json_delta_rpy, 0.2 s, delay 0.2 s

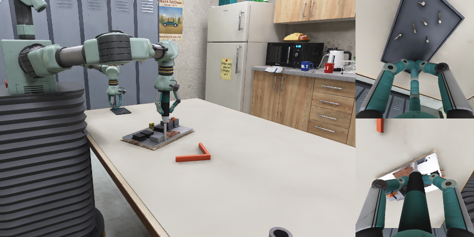R 486 -367 152, 1 7 -100, -86 51 3, 26, tips 0 -22 145, 22 13 145, -12 10 145. L 471 314 17, 0 0 -100, -53 -85 0, 0, tips 0 9 144, 7 -3 143, -5 -3 144. Base. Camera -10 -1335 421, 48 83 -27, 87 -50 1

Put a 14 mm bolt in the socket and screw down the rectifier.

{"right": {"position": {"x": -1.1, "y": -0.8, "z": 15.6}, "grip": 0.08}, "left": {"position": {"x": 4.2, "y": -2.4, "z": 0.8}}}
